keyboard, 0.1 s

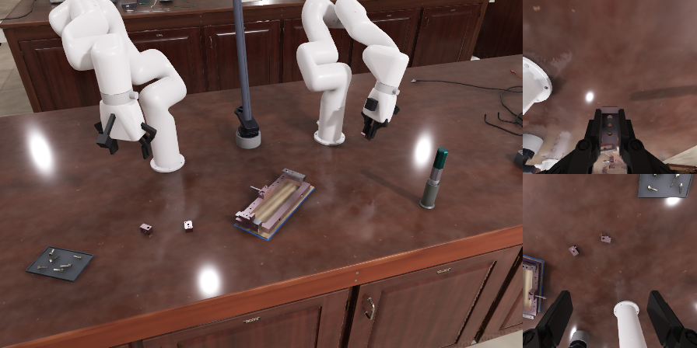R -354 568 912, 0 100 0, -97 0 24, 89. L 391 714 1281, -23 97 -12, 52 1 -86, 19. Camera 839, 0 58 82, 100 0 0

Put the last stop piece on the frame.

L> a21 f1 s11 i2 e5 l3 x19
